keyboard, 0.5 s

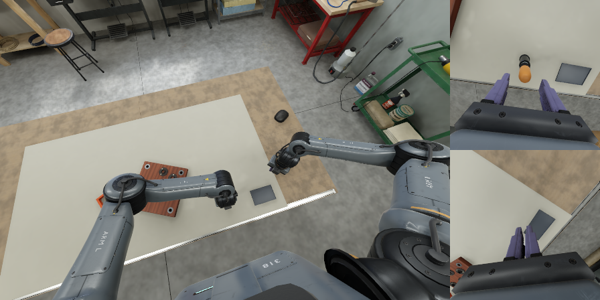R 260 794 195, -1 100 0, 84 1 -54, 9. L 3 807 43, 0 100 1, 96 -1 27, 62. Base. Camera 1025, 0 93 36, 100 0 0

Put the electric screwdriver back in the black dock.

L> r20 s1
